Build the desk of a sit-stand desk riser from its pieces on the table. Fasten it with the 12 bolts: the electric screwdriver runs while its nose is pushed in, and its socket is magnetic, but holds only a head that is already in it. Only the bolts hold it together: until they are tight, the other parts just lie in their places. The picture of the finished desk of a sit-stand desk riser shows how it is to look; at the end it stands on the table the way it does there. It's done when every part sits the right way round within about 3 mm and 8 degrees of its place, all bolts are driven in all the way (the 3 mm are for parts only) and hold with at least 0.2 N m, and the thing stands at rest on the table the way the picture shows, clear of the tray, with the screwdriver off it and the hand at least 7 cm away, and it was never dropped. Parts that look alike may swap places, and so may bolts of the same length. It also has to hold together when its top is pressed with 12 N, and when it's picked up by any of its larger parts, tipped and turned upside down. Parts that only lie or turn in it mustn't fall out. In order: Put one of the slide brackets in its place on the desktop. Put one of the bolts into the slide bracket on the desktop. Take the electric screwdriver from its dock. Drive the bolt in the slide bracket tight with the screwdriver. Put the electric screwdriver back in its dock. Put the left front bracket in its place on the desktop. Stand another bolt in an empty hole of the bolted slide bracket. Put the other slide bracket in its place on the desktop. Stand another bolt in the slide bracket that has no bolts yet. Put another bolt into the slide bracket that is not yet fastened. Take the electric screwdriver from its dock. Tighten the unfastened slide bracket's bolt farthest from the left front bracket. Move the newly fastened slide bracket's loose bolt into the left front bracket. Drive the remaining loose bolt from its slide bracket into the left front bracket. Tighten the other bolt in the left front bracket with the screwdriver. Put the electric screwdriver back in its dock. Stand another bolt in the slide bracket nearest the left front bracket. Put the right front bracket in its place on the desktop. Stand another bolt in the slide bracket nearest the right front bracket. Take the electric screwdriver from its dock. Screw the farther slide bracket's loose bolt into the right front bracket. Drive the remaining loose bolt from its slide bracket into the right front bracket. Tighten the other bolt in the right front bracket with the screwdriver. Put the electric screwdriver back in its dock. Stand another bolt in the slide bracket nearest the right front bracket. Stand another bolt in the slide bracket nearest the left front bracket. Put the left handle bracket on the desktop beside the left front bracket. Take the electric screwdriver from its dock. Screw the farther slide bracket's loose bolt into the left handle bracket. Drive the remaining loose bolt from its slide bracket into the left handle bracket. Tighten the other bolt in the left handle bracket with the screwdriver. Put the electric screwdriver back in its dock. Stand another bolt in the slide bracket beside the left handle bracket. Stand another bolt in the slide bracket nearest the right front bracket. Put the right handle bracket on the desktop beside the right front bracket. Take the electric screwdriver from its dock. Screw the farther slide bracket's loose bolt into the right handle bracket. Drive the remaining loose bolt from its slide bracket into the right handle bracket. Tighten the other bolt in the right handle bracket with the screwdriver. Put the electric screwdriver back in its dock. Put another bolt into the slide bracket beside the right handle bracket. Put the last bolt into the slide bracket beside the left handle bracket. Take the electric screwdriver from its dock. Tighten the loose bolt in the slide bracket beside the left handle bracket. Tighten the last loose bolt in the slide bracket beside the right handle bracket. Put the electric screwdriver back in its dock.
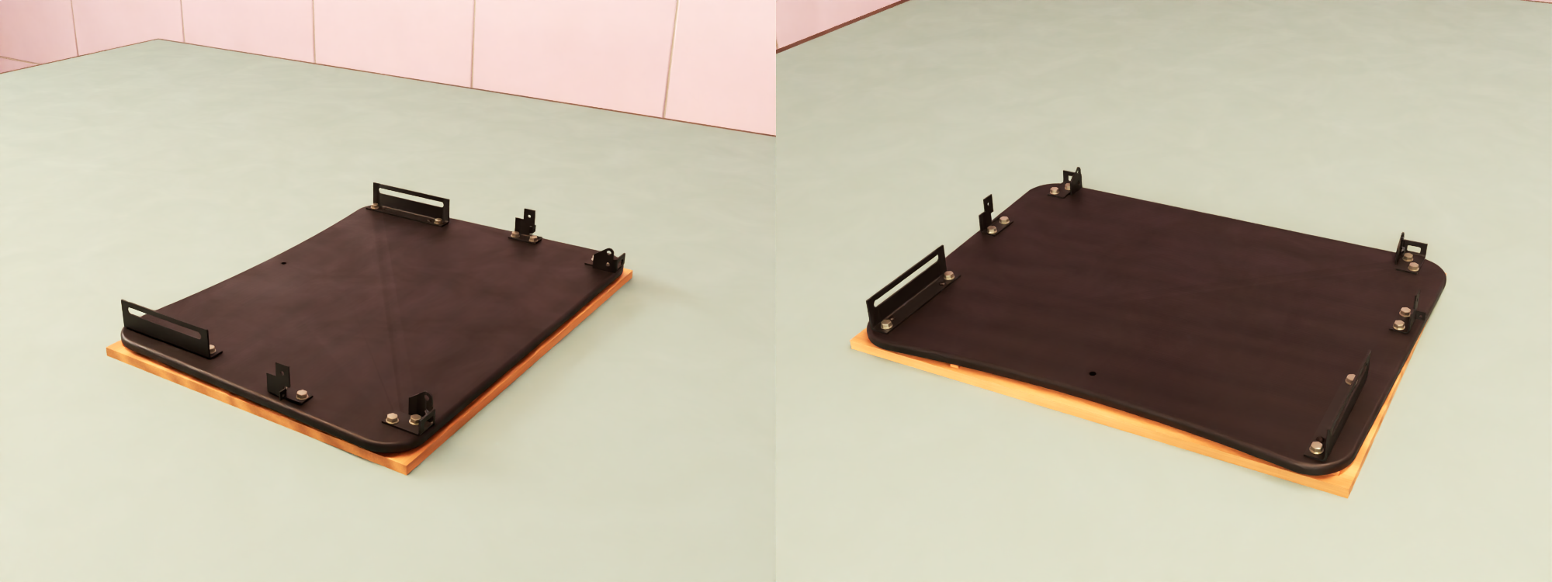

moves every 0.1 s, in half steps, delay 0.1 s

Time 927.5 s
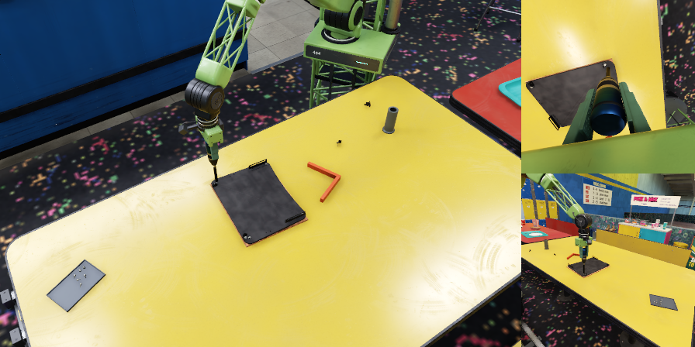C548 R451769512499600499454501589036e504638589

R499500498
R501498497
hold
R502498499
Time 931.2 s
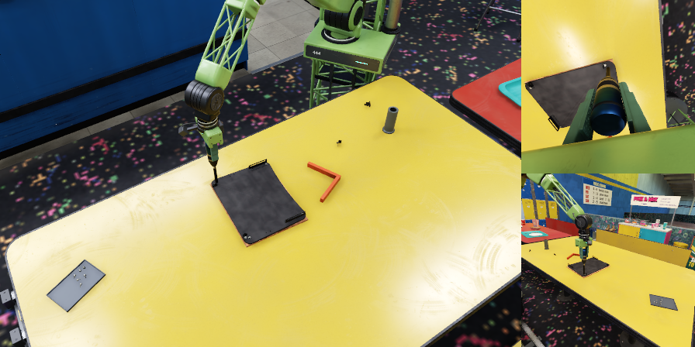C548 R451770512499600499454501589036e503638589

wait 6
R500504500
R500506500
R499508498
R499508498
R500508500
hold
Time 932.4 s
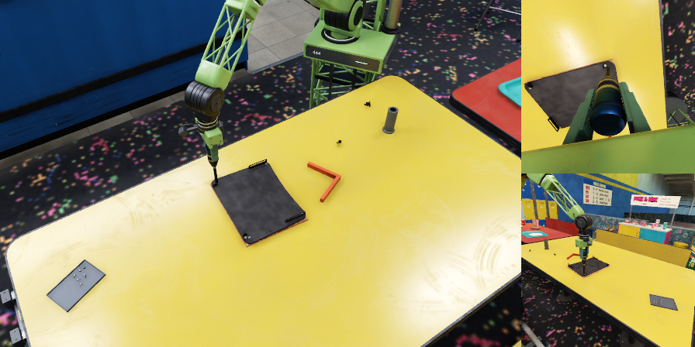C548 R451771512499600499454500589036e503639589

hold
hold
R500508500
hold
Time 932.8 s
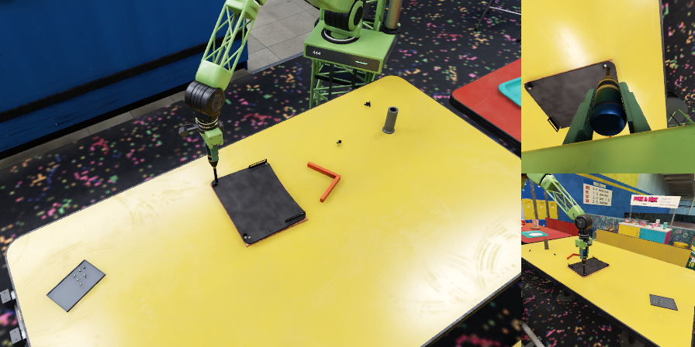C548 R451771512499600499454501589036e503639589

hold
hold
hold
hold
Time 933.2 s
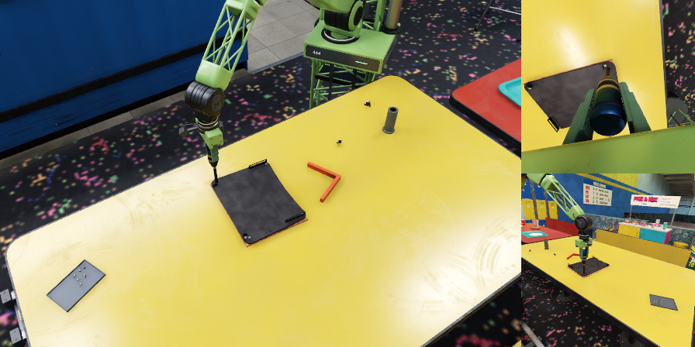C548 R451771512499600499454501589036e503639589

hold
hold
hold
hold
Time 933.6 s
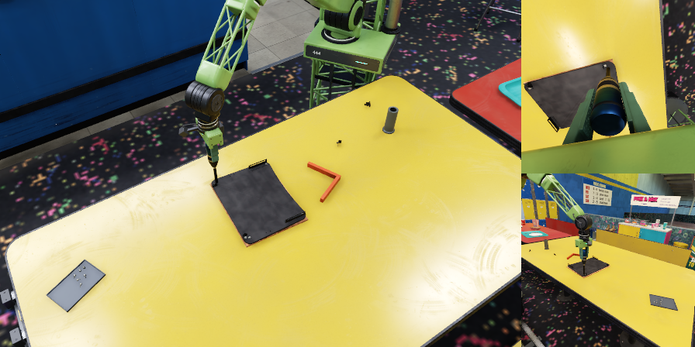C548 R451771512499600499454501589036e503639589

R500508500
hold
hold
hold
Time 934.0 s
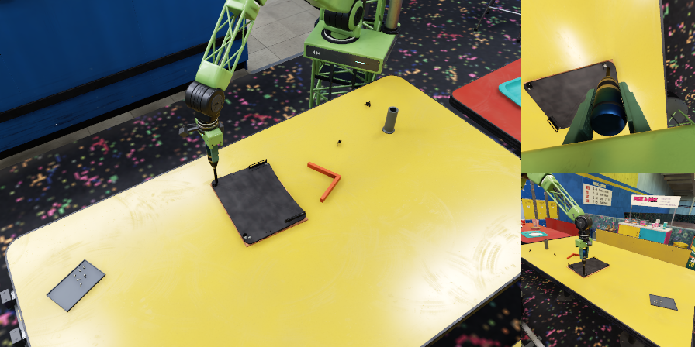C548 R451771512499600499454501589036e503639588

hold
hold
hold
hold
